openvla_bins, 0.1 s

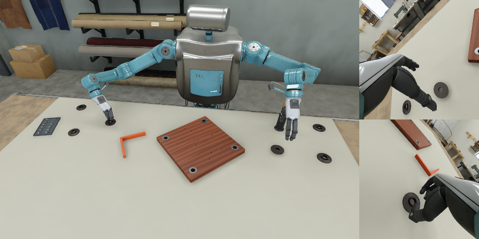R -395 -9 1238, 2 77 64, 61 50 -62, 18, tips 17 24 106, 17 70 106, 6 44 73. L 458 39 958, 3 78 63, 9 -63 77, 96, tips 15 12 123, 21 -106 124, 4 -106 125. Base. Camera 1550, -3 -78 -63

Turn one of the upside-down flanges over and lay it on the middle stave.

129 129 129 128 118 120 0 128 129 128 128 128 128 128 128 127 128 128 128 128 128 128 255 128 128 128 128 128 128 128 128 128 128 128 128
